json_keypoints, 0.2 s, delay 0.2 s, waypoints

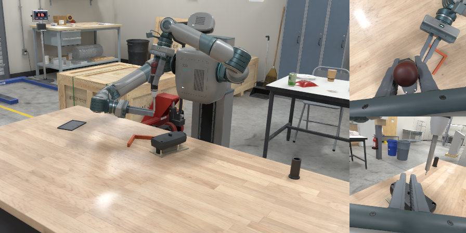R 579 56 183, -57 81 -13, 82 58 -1, 9. L 609 88 348, 30 -11 -95, -35 -94 0, 33. Camera 1917 1129 730, -78 -54 -31, -58 81 3
{"right": {"points": [647.5, -41.3, 199.2, 566.8, 47.4, 183.5, 590.9, 64.4, 183.1]}, "left": {"points": [573.5, 100.8, 461.4, 600.3, 62.8, 347.6, 618.6, 112.6, 347.6]}}

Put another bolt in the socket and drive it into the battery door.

{"right": {"points": [658.0, -116.7, 211.5, 578.5, -29.9, 182.8, 606.1, -15.3, 170.0]}, "left": {"points": [582.4, 107.1, 371.4, 612.5, 77.0, 257.8, 624.7, 110.2, 257.7]}}
